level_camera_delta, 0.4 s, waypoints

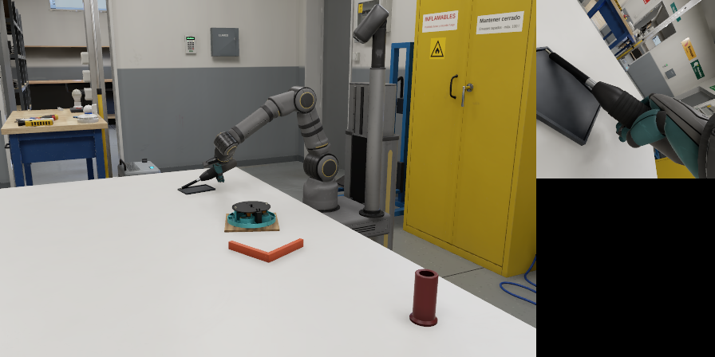R -180 423 1743, 7 96 27, -36 -22 91, 0, tips 13 38 101, 17 42 103, 4 31 101. Base. Camera 448, 0 23 97, 100 1 0

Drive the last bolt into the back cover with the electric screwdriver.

R501499492478510493500t506528483i499474481m500500501 B500500500
